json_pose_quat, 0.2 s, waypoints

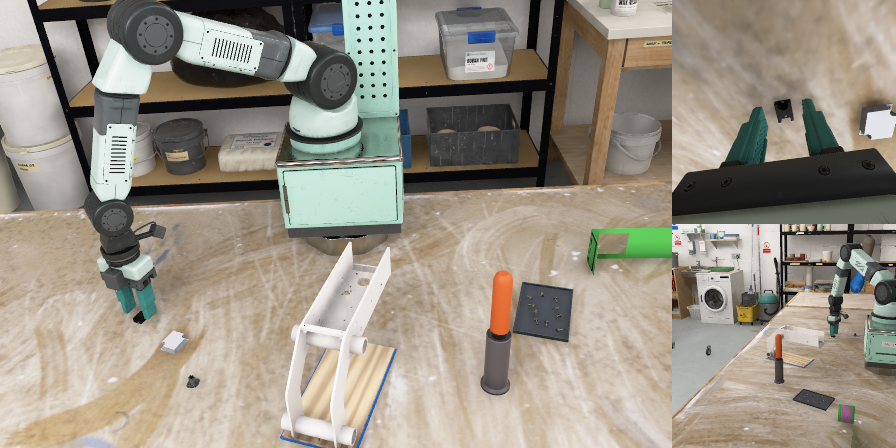R 282 -403 788, 0 0 -100, 39 92 0, 42. Camera 1247 88 1579, -84 -8 -54, -4 100 -8
{"arm": {"position": [0.282, -0.403, 0.788], "rotation": [0.000, -0.197, -0.980, -0.001], "gripper": 0.042}}

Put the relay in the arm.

{"arm": {"position": [0.281, -0.403, 0.781], "rotation": [-0.006, -0.196, -0.981, 0.001], "gripper": 0.033}}
